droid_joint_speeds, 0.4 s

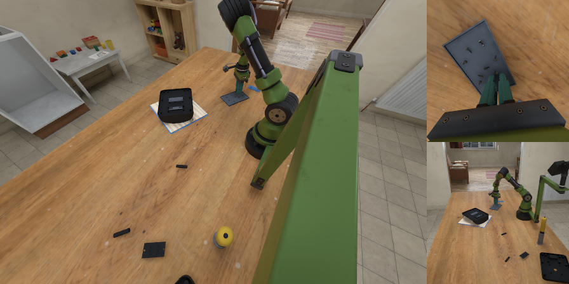R joints 5 43 -56 114 -117 -58 -115, 253 -290 30, 0 0 -100, 69 -72 0, 11. Camera 16 436 537, 29 -51 -81, -87 -49 0

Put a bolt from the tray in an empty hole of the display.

[-0.02, 0.04, -0.07, -0.01, 0.10, -0.09, 0.67, 0.83]
